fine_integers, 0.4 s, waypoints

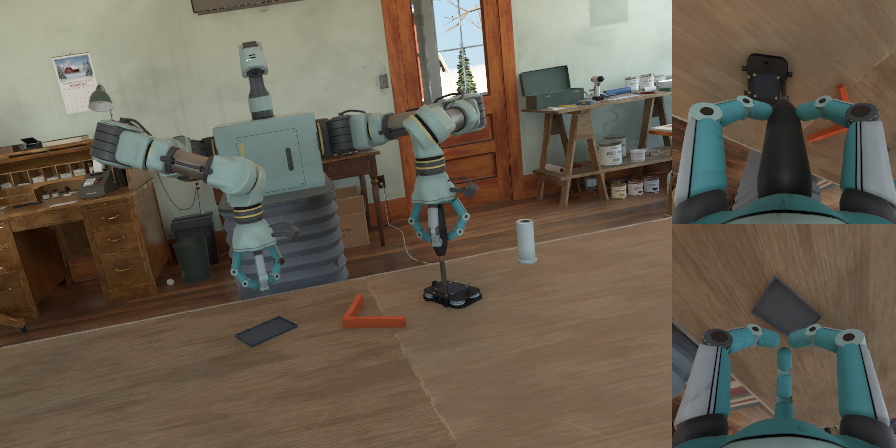R 479 -62 861, 0 -1 -100, 61 -79 1, 12, tips 0 -14 133, 12 7 133, -12 7 133. L 527 316 902, -1 1 -100, 91 -41 -1, 30, tips 0 23 132, 20 -11 133, -20 -11 133. Base. Camera 1581 8 1247, -97 9 -24, 13 98 -15
47899,-6202,86054,29659,10146,-10,1172,0,-1385,13292,1174,707,13270,-1199,728,13270,52702,31645,90189,-26266,-17001,26,2999,0,2296,13187,2005,-1099,13255,-2035,-1105,13272,0,0,0

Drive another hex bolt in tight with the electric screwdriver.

47840,-6222,86088,29657,10147,-4,1180,0,-1379,13296,1101,692,13238,-1203,739,13264,52677,31581,88986,-26266,-17007,3,1542,0,1408,12608,745,-432,12384,-820,-302,12454,6,2,0
